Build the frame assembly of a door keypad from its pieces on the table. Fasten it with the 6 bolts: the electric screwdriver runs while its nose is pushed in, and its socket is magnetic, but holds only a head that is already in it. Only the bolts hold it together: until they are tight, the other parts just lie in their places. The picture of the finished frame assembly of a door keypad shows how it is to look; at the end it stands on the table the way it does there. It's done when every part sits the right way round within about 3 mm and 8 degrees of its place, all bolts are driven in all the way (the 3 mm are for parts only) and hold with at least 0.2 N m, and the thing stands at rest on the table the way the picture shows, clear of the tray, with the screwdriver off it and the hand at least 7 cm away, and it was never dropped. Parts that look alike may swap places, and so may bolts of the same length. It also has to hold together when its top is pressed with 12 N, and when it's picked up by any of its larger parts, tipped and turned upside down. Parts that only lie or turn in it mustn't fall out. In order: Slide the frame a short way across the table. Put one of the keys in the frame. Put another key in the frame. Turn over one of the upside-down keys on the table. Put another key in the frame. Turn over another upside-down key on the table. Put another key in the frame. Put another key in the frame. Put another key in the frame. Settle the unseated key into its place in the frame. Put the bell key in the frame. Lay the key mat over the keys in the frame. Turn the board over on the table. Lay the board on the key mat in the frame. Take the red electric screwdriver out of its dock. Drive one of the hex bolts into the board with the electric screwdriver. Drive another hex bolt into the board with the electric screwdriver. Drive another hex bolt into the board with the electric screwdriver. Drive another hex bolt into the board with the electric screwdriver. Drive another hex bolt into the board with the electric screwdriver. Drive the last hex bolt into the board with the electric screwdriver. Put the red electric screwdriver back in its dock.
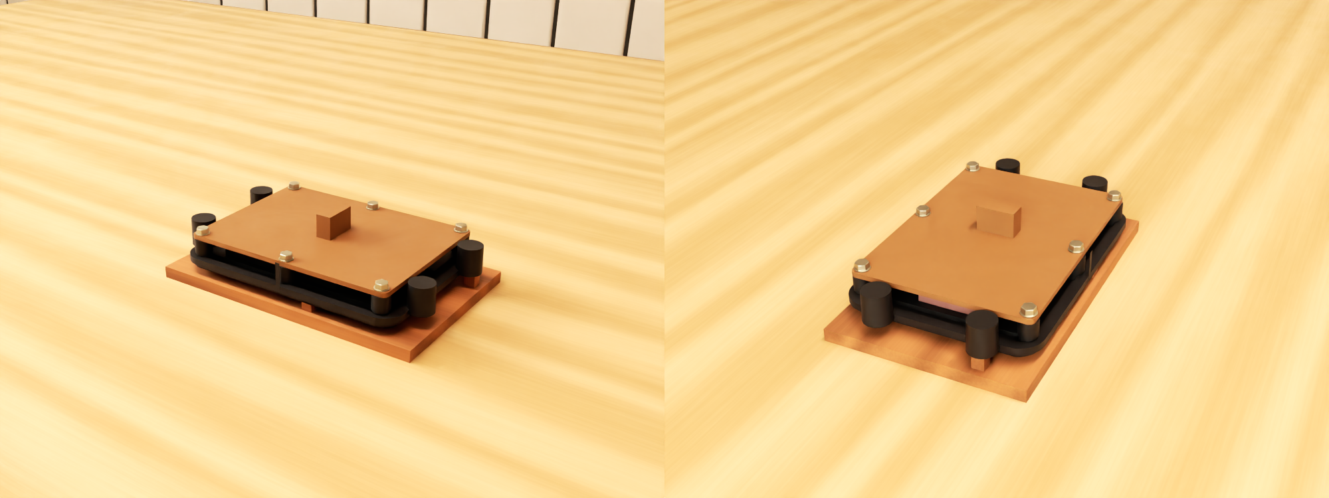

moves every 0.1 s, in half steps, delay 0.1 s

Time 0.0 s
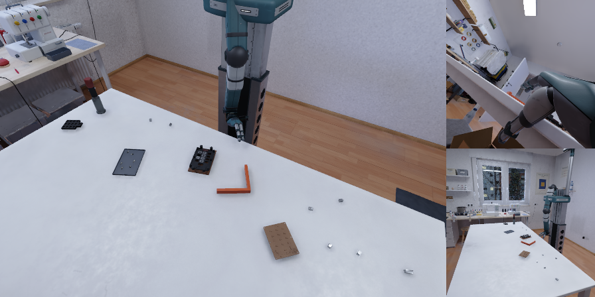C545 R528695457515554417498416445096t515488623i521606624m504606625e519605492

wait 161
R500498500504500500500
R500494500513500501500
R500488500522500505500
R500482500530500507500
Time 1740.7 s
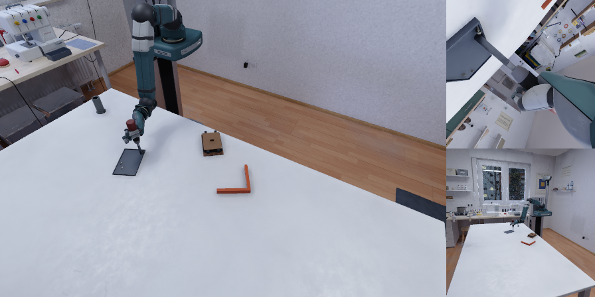C545 R403660424429501430570492429000t535565602i520540564m505540564e425576517

R501516502
R500514500
hold
R501506502m501505496
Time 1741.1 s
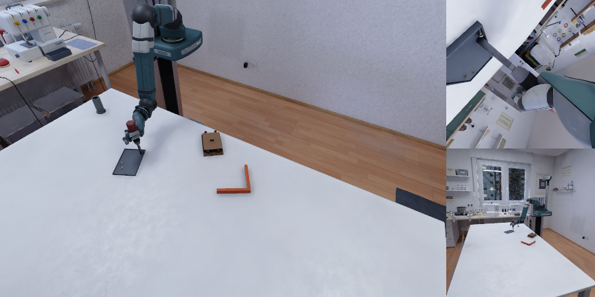C545 R403661424429502430570492429000t535565602i520540564m505540563e425578517

R503496501
R503484501
R499482496504500501500
R496484489508500499500
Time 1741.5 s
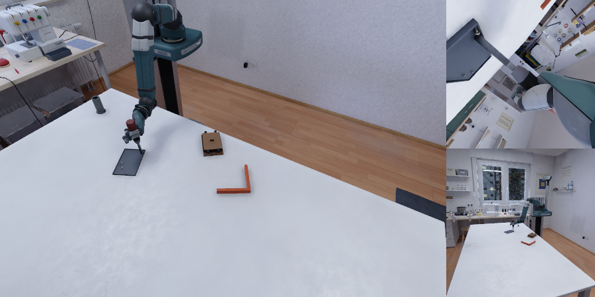C545 R403660424429503430570493429000t535565602i520540564m505540563e425576518

R492494482517500494500
R489504474526502489500
R486510471531502487500
R485516469533504484500
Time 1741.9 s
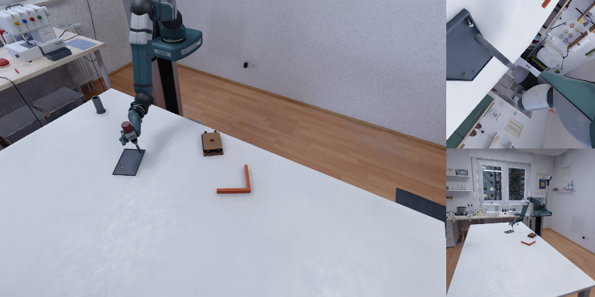C545 R401660419429516432569500428000t535565602i520540564m505540563e425571519

R486520471535504484500
R488522470535504484500
R488522472535504484500i502509495
R489524474535506484500m500506497
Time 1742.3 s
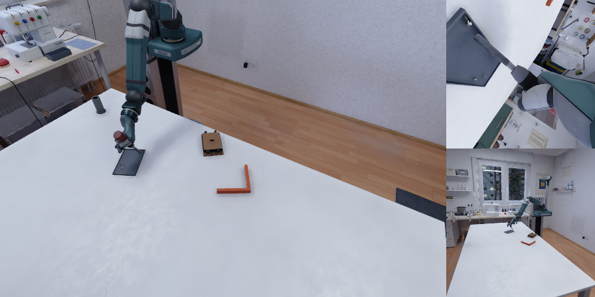C545 R397666413430540441567511427000t535565602i520540564m505540563e423570520

R490528476535506484500
R491530480535506486500
R492530484535506486500i501509494
R493530486535508486500
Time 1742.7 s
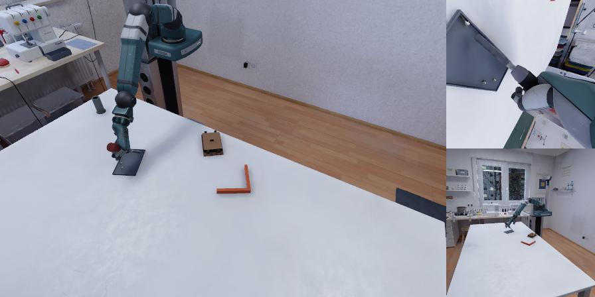C545 R393673409432560458566523428000t535565602i521540565m505540564e422576518

R492528490531508487500
R495524493526506489500
R500522500516504492500
R505520507509502495500m501505496
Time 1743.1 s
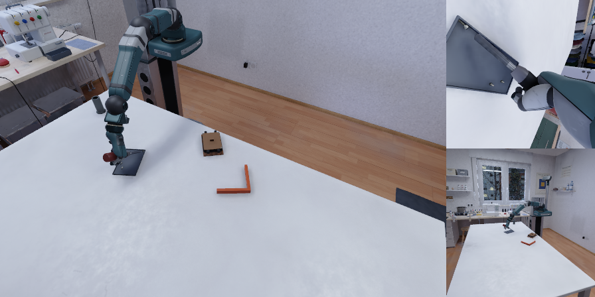C545 R392680407436573475564533431000t535565602i521540565m505540564e420588515

R507514508
R506504504501500497500
hold
Rm500505496
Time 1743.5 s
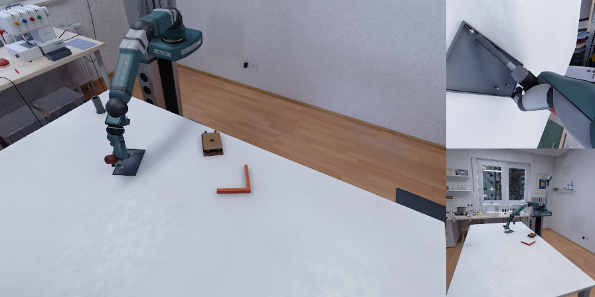C545 R392683409437574478564534431000t535565602i521540565m506540564e420591515

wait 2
Ri500509493
hold
Rm499505496
hold
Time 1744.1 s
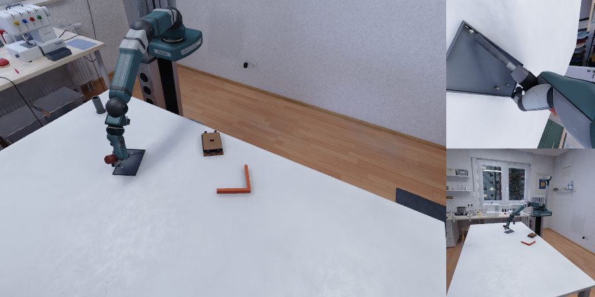C545 R392683409437574478564534431000t535565602i520540564m506540564e420591515

hold
Ri502509494
hold
Rm501505496
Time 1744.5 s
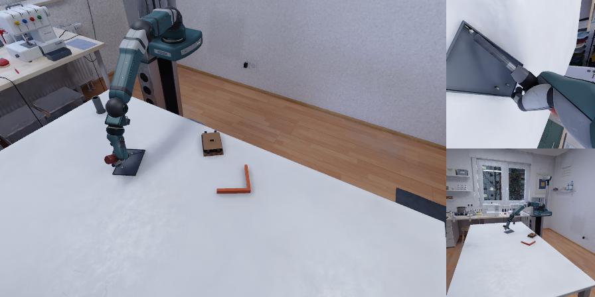C545 R392683409437574478564534431000t535565602i520540564m505540564e420591515

hold
hold
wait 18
Ri501509495
hold
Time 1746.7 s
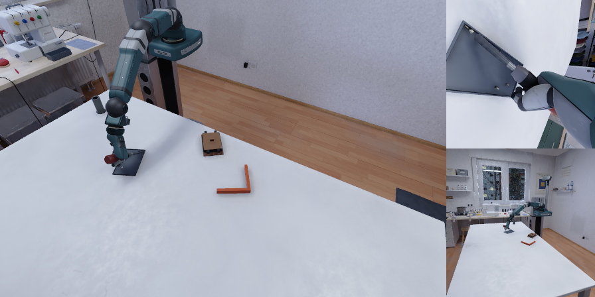C545 R392683409437574478564534431000t535565602i520540564m506540563e420591515

hold
hold
Ri501509494
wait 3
R504498501
R507500502
R508500504
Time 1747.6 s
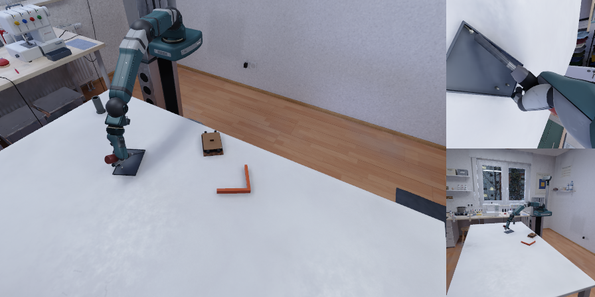C545 R392683409437574478564534431000t535565602i520540565m506540564e420591515

R506500504
R506498504m500505496
R506500504
R503502503
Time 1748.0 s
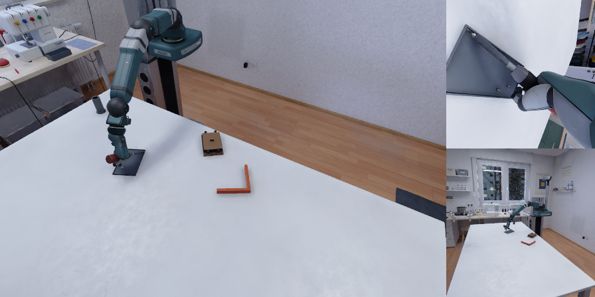C545 R393683410437574478564534431000t535565602i520540565m505540564e421590515

R503502503
R503502503
hold
hold
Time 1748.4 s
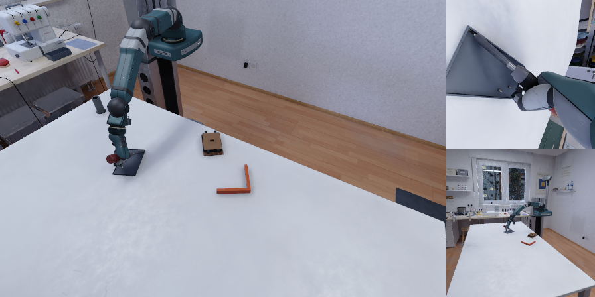C545 R393684410437574478564534431000t535565602i520540565m505540564e421590515

R501500504501502497500
R494500508499506496500
R488500513498510494500
R486502515495512493500
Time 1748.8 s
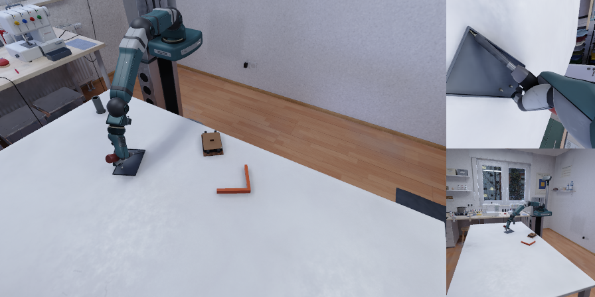C545 R392684411438576479563532429000t535565602i520540565m505540563e420589515

R489502517495512493500
R491500516495512493500
R491500516495512493500
R491502516494510494500m500506497
